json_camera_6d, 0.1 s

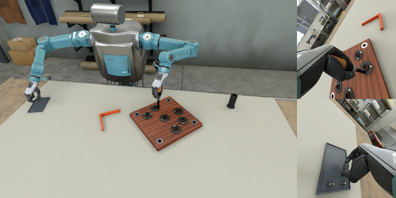R -761 16 1235, 0 81 59, -42 53 -73, 0, tips 18 40 105, 19 54 107, 6 45 65. L 58 -20 1070, 11 80 59, 50 -56 66, 22, tips 15 -22 124, 24 -61 125, 6 -57 125. Base. Camera 1550, -3 -78 -63
{"right": {"position": [-0.761, 0.016, 1.235], "rotation": [0.906, 0.249, -0.342, -0.423, 0.534, -0.732], "gripper": 0.000, "thumb": [0.018, 0.040, 0.105], "index": [0.019, 0.054, 0.107], "middle": [0.006, 0.045, 0.065]}, "left": {"position": [0.058, -0.020, 1.070], "rotation": [-0.855, -0.220, 0.469, 0.505, -0.555, 0.661], "gripper": 0.022, "thumb": [0.015, -0.022, 0.124], "index": [0.024, -0.061, 0.125], "middle": [0.006, -0.057, 0.125]}, "base": [0.000, 0.000, 0.000]}

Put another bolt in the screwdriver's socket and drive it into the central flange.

{"right": {"position": [-0.746, 0.002, 1.220], "rotation": [0.958, 0.208, -0.196, -0.281, 0.560, -0.779], "gripper": 0.000, "thumb": [0.018, 0.041, 0.104], "index": [0.020, 0.052, 0.107], "middle": [0.006, 0.045, 0.065]}, "left": {"position": [0.058, -0.022, 1.069], "rotation": [-0.856, -0.221, 0.468, 0.505, -0.556, 0.660], "gripper": 0.007, "thumb": [0.016, -0.033, 0.122], "index": [0.023, -0.054, 0.124], "middle": [0.006, -0.053, 0.123]}, "base": [0.000, 0.000, 0.000]}
